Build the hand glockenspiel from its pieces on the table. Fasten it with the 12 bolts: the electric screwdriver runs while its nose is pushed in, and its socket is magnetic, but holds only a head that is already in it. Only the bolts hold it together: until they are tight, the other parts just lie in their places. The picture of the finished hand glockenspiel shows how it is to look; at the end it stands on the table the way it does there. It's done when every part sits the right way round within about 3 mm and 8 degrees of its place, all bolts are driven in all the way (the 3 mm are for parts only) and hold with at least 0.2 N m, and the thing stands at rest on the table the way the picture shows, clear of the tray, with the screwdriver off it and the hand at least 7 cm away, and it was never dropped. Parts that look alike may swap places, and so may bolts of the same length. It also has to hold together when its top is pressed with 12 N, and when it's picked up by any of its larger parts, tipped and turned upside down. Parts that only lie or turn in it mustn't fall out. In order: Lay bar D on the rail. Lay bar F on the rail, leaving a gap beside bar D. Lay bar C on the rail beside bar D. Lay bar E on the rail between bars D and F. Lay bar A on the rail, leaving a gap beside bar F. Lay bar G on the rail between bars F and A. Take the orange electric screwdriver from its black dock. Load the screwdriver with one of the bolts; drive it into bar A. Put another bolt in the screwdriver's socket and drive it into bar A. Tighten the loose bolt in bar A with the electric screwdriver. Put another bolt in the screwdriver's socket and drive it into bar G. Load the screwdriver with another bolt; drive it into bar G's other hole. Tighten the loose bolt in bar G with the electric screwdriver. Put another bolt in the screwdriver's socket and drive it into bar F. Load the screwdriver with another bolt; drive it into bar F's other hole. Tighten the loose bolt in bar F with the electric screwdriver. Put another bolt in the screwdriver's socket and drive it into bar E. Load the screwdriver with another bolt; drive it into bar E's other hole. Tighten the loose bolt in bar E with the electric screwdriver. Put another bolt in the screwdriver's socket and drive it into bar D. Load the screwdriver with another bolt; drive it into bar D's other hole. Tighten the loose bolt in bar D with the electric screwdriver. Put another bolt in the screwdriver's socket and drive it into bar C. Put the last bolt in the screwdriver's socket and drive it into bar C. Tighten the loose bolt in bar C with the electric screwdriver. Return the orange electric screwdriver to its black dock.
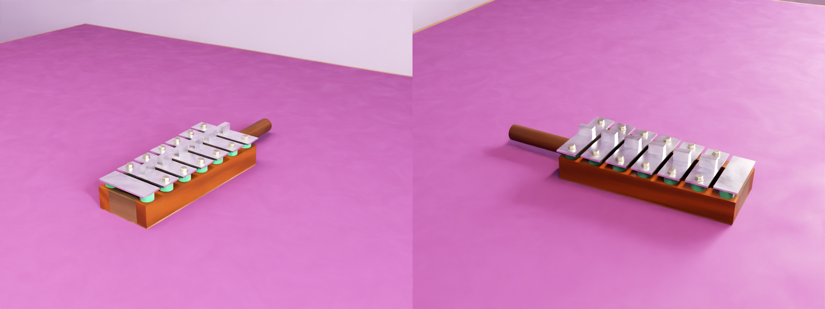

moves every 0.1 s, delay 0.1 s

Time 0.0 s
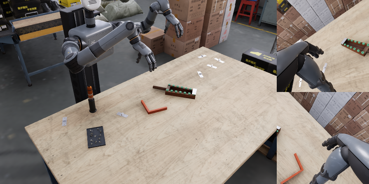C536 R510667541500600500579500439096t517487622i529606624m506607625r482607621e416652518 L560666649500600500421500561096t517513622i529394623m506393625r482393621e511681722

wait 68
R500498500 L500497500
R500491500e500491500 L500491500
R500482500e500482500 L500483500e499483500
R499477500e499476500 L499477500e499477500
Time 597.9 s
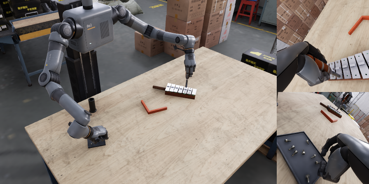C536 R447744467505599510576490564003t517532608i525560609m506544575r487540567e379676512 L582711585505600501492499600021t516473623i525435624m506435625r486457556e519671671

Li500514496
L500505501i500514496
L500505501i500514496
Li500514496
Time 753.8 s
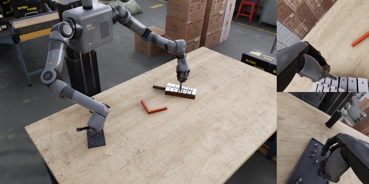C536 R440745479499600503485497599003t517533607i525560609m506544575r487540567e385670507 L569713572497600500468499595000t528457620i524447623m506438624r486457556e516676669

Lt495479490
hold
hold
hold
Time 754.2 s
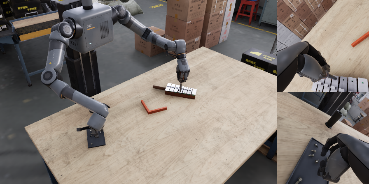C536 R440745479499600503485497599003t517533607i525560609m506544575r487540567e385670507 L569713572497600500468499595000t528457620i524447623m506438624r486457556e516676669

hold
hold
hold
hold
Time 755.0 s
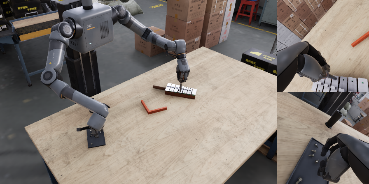C536 R440745479499600503485497599003t517533607i525560609m506544575r487540567e385670507 L569713572497600500468499595000t528457620i524447623m506438624r486457556e516676669

hold
hold
hold
hold
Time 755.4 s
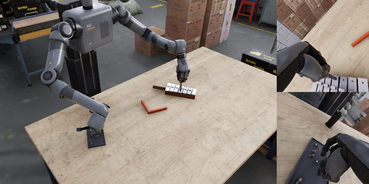C536 R440745479499600503485497599003t517533607i525560609m506544575r487540567e385670507 L569713572497600500468499595000t528457620i524447623m506438624r486457556e516676669

hold
hold
hold
hold
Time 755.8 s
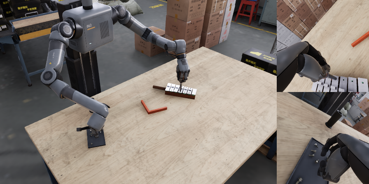C536 R440745479499600503485497599003t517533607i525560609m506544575r487540567e385670507 L569713572497600500468499595000t528457620i524447623m506438624r486457556e516676669

hold
hold
hold
Lm500517493
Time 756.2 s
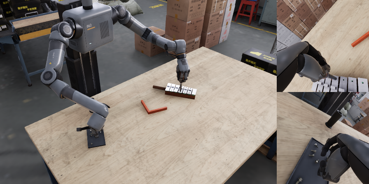C536 R440745479499600503485497599003t517533607i525560609m506544575r487540567e385670507 L569713572497600500468499595000t528457620i524447623m506438624r486457556e516676669

hold
hold
Lt496479490
hold
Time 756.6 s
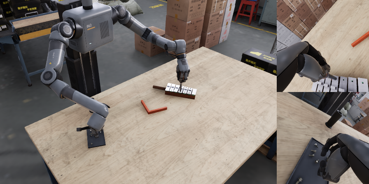C536 R440745479499600503485497599003t517533607i525560609m506544575r487540567e385670507 L569713572497600500468499595000t528457620i524447623m506438624r486457556e516676669

hold
hold
hold
hold
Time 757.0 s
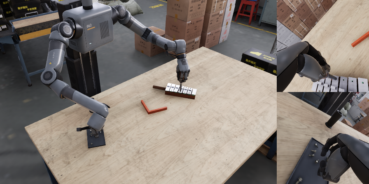C536 R440745479499600503485497599003t517533607i525560609m506544575r487540567e385670507 L569713572497600500468499595000t528457620i524446623m506438624r486457556e516676669

hold
hold
hold
hold
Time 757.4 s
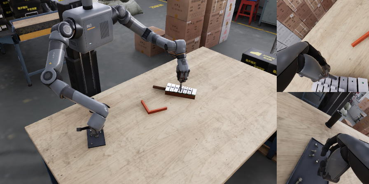C536 R440745479499600503485497599003t517533607i525560609m506544575r487540567e385670507 L569713572497600500468499595000t528457620i524446623m506438624r486457556e516676669

hold
hold
hold
hold
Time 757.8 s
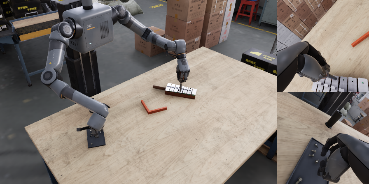C536 R440745479499600503485497599003t517533607i525560609m506544575r487540567e385670507 L569713572498600500468499595000t528457620i524446623m506438624r486457556e516676669

hold
hold
hold
hold
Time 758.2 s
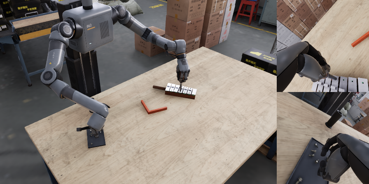C536 R440745479499600503485497599003t517533607i525560609m506544575r487540567e385670507 L569713572498600500468499595000t528457620i524446623m506438624r486457556e516676669

hold
hold
hold
hold
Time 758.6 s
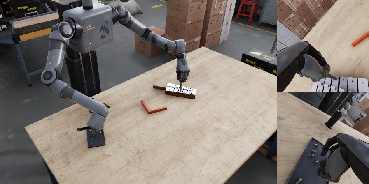C536 R440745479499600503485497599003t517533607i525560609m506544575r487540567e385670507 L569713572498600500468499595000t528457620i524446623m506438624r486457556e516676669

hold
hold
hold
hold
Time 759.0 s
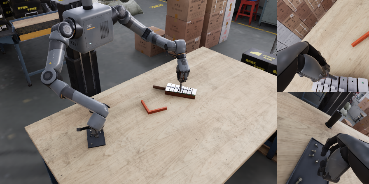C536 R440745479499600503485497599003t517533607i525560609m506544575r487540567e385670507 L569713572498600500468499595000t528457620i524446623m506438624r486457556e516676669

hold
hold
hold
hold
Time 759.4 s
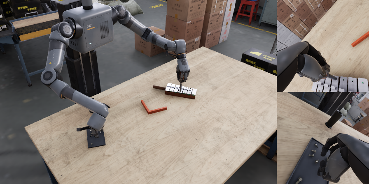C536 R440745479499600503485497599003t517533607i525560609m506544575r487540567e385670507 L569713572498600500468499595000t528457620i524446623m506438624r486457556e516676669

hold
Lt496479489
hold
hold
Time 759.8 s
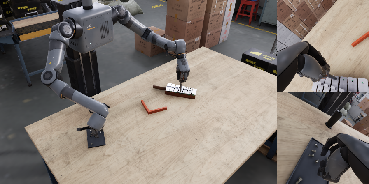C536 R440745479499600503485497599003t517533607i525560609m506544575r487540567e385670507 L569713572498600500468499595000t528457620i524446623m506438624r486457556e516676669

hold
Li499513494
hold
hold
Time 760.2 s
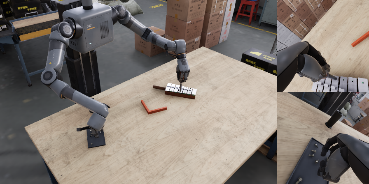C536 R440745479499600503485497599003t517533607i525560609m506544575r487540567e385670507 L569713572498600500468499595000t528457619i524446623m506438624r486457556e516676669

hold
hold
hold
hold
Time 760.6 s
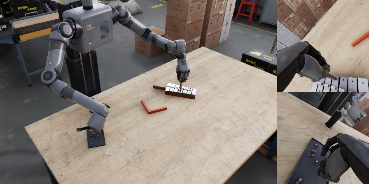C536 R440745479499600503485497599003t517533607i525560609m506544575r487540567e385670507 L569713572498600500468499595000t528457619i524446623m506438624r486457556e516676669

hold
hold
hold
hold
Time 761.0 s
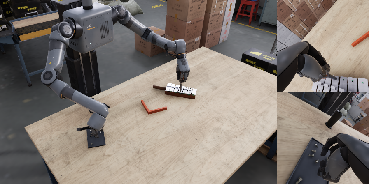C536 R440745479499600503485497599003t517533607i525560609m506544575r487540567e385670507 L569713572498600500468499595000t528457619i524446623m506438624r486457556e516676669

hold
hold
hold
hold
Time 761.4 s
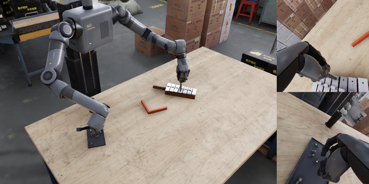C536 R440745479499600503485497599003t517533607i525560609m506544575r487540567e385670507 L569713572498600500468499595000t528457619i524446623m506438624r486457556e516676669

hold
hold
hold
hold
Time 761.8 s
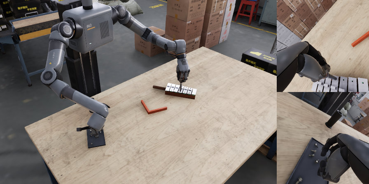C536 R440745479499600503485497599003t517533607i525560609m506544575r487540567e385670507 L569713572498600500468499595000t528457619i524446623m506438624r486457556e516676669

hold
hold
hold
hold
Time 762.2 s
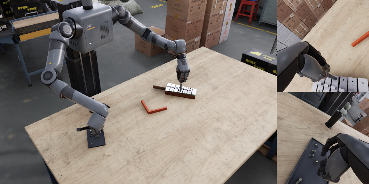C536 R440745479499600503485497599003t517533607i525560609m506544575r487540567e385670507 L569713572498600500468499595000t528457619i524446623m506438624r486457556e516676669

hold
hold
hold
hold
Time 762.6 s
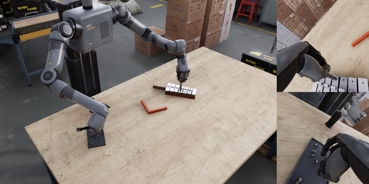C536 R440745479499600503485497599003t517533607i525560609m506544575r487540567e385670507 L569713572498600500468499595000t528457619i524446623m506438624r486457556e516676669

hold
hold
hold
hold
hold
hold
hold
hold
hold
hold
hold
hold
hold
hold
hold
hold
hold
Lt497479489
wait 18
L502507503t498487495i499508497m500510497
Lt499498499i500501499m500502499
Lt500501500i500499500m500499500
Lt499501500i500498500m500499500
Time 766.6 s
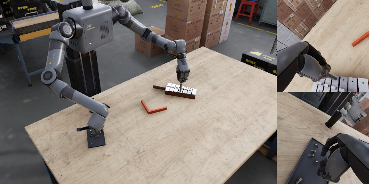C536 R440745479499600503485497599003t517533607i525560609m506544575r487540567e385670507 L569713572498600501468499595000t529458620i524446623m506438624r486457556e516676669

Lt499502500i500498500m500498500
Lt499503500i500498500m500498500
Lt495512503i501489501m500493500r500502503
Lt489524504i502480501m500487500r500501505
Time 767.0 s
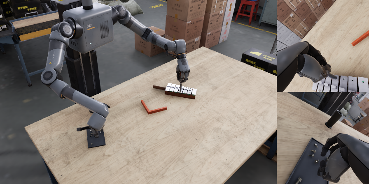C536 R440745479498600503485497599003t517533607i525560609m506544575r487540567e385670507 L569714572498600501468498595003t530459619i524443623m506435624r486457556e516676669

R500500500 Lt487529504m500489500r500502509
Lt485528501i501490500m500495500r500501509
L500506502t487520499r500500508
Lt491511498r500500507
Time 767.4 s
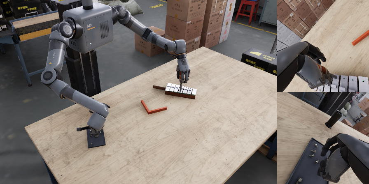C536 R440745479498600503485497599003t517533607i525560609m506544575r487540567e385670507 L570714573499600502468498595049t516489623i526424624m506424625r487460565e516676669

Lt495504499
Lt498499500
Lt501495501r500500502
Lt502493501r500500502
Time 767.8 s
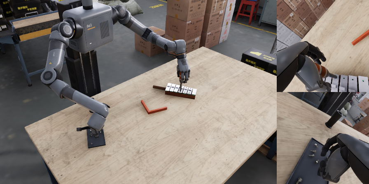C536 R440745479498600503485497599003t517533607i525560609m506544575r487540567e385670507 L569714573499600502468498595055t510495622i526424624m506424625r487460571e516676669

L500504501t503492501r500499500
L500502501t504492501
L500500501t504493500
L500499500t503494500r500501499
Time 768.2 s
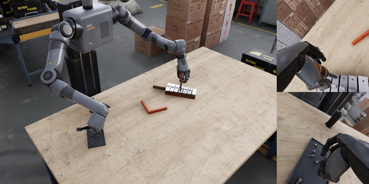C536 R440745479498600503485497599003t517533607i525560609m506544575r487540567e385670507 L569713573499600502468498595046t514487623i526424624m506424625r487459571e516676670

L501498500t502496500
L500497500t501497500r500501498
L501496501t501498500r500501498
L504497501499500499500r500501497
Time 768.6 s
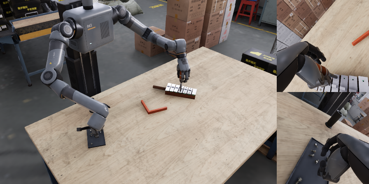C536 R440745479498600503485497599003t517533607i525560609m506544575r487540567e385670507 L569712573498600502468497595041t517482623i526424624m506424625r487460570e516675670

L505499501498500498500t500500501r500500497
L503502501t500501500
L501503500t500496500i500504500m500504500
L500503500m500505500
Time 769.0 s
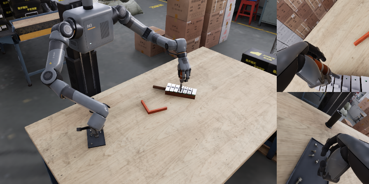C536 R440745479498600503485497599003t517533607i525560609m506544575r487540567e385670507 L571712573500600500468500595041t517482624i526424624m506424625r487460567e516675670

L500504500i500504500
Lt500496499i500501500
L500504500t501489498i500504500m500503499r500500498
L500504500t501482496i500507499m500506498r500500497
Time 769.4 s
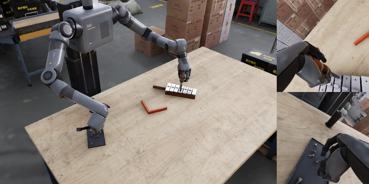C536 R440745479498600503485497599003t517533607i525560609m506544575r487540567e385670507 L571712573500600500468500595033t517478623i526428624m506429624r487460566e516675670

Lt502476493i499510497m500509496r500500497
L500503500t503470490i499511497m500511496r500500497
Lr500500497
Lt501469489i499510498m500511497r500500497
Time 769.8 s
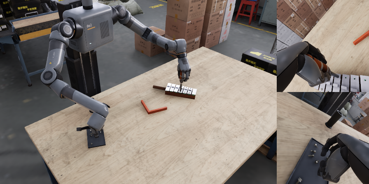C536 R440745479498600503485497599003t517533607i525560609m506544575r487540567e385670507 L571713574499600501467499595022t519474623i525436623m506435622r487460563e516675670

Lr500500497
Lm500511496r500500497
Lt497470488
Lt492471488i499510496r500499498
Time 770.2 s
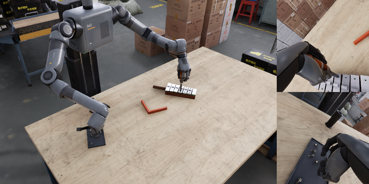C536 R440745479498600503485497599003t517533607i525560609m506544575r487540567e385670507 L571713573500600501467499594019t526471623i525436624m506436623r487460559e516675670

hold
Li499509497r500499499
Lr500499499
Lr500499499
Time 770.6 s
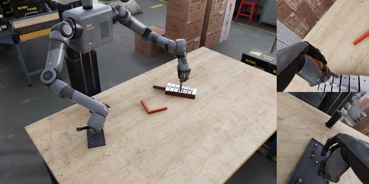C536 R440745479499600503485497599003t517533607i525560609m506544575r487540567e385670507 L570713573499600501467498594020t520473623i525437623m506435623r487459557e516675670

Lr500499499
Lt493471489m500511496
hold
Lt498471489i500508497m500513495
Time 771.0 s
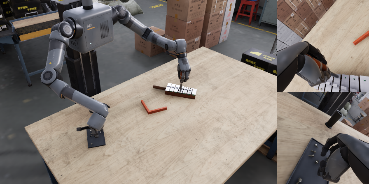C536 R440745479499600503485497599003t517533607i525560609m506544575r487540567e385670507 L570713573499600501467499594020t517472623i525437623m506434623r486458556e516675670

Lt500471489
Lt501470489
L502502500
L502501499
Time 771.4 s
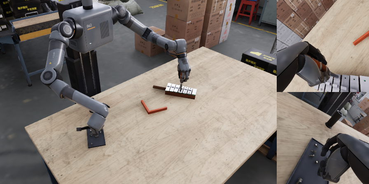C536 R440745479498600503485497599003t517533607i525560609m506544575r487540567e385670507 L571713573499600501467499594020t518472623i525437623m506434623r486457556e516675670

L502500499
L502499499i500507498
L502499500
hold
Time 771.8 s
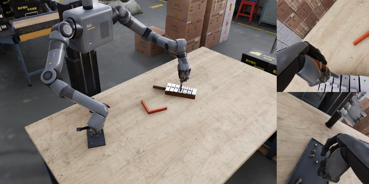C536 R440745479498600503485497599003t517533607i525560609m506544575r487540567e385670507 L571712573499600501467498595020t516472623i525438623m506433623r486457556e516675670

hold
hold
hold
Lt501471489
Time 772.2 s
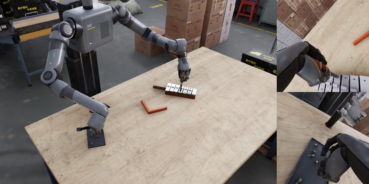C536 R440745479498600503485497599003t517533607i525560609m506544575r487540567e385670507 L571712573499600501468499595020t516472623i525437623m506433623r486457556e516675670

hold
hold
hold
hold
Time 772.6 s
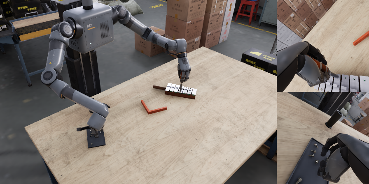C536 R440745479498600503485497599003t517533607i525560609m506544575r487540567e385670507 L571712573499600501468499595020t517472623i525437623m506433623r486457556e516675670

Lm500514494
Lt502471489
hold
hold
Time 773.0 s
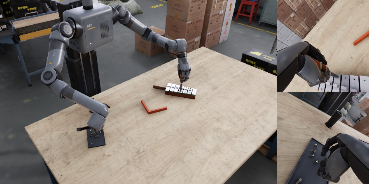C536 R440745479498600503485497599003t517533607i525560609m506544575r487540567e385670507 L571712573499600501468499595020t517472623i525437623m506433623r486457556e516675670

hold
hold
hold
hold
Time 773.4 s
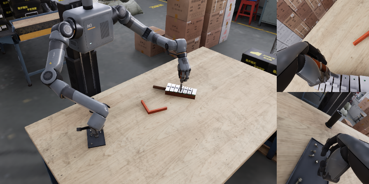C536 R440745479498600503485497599003t517533607i525560609m506544575r487540567e385670507 L571712573499600501468499595020t517472623i525437623m506433623r486457556e516675670

hold
hold
hold
hold
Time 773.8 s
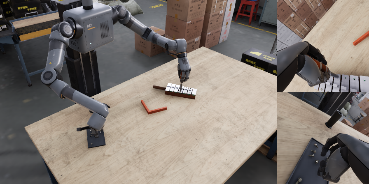C536 R440745479498600503485497599003t517533607i525560609m506544575r487540567e385670507 L571712573499600501468499595020t517472623i525437623m506433623r486457556e516675670

hold
hold
hold
hold
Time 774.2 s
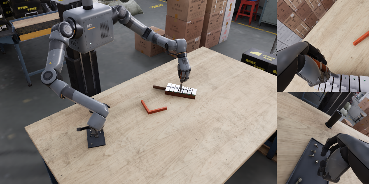C536 R440745479498600503485497599003t517533607i525560609m506544575r487540567e385670507 L571712573499600501468499595020t517472623i525437623m506433623r486457556e516675670

Lm500515494
hold
Lt502471489
hold
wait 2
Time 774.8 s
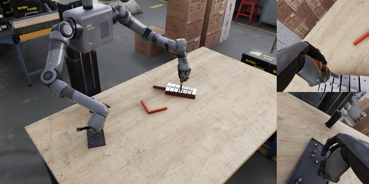C536 R440745479498600503485497599003t517533607i525560609m506544575r487540567e385670507 L571712573499600501468499595020t517472623i525437623m506434623r486457556e516675670

hold
hold
hold
Lt502471489
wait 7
Li500506498
hold
hold
Lm500515493
hold
Lt503471488
hold
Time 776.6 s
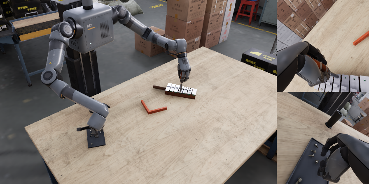C536 R440745479498600503485497599003t517533607i525560609m506544575r487540567e385670507 L571712573499600501468499595020t517472623i525437623m506434623r486457556e516675670

hold
Lt501471489i500507498
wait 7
L501499499
Lt500475491i500506498m500513494
Lt500489497i500502499m500506498
Lt500501500i500499500m500499500
